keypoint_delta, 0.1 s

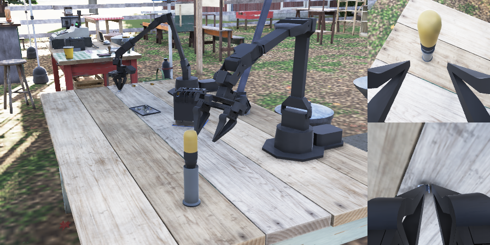R -381 508 2196, -4 100 2, 59 1 81, 10. L 53 350 951, -39 85 -36, -69 -1 73, 62. Camera 525, -1 31 95, 100 2 0

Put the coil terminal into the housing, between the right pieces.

R500500500503500504497500496 L500500500500499500500500500
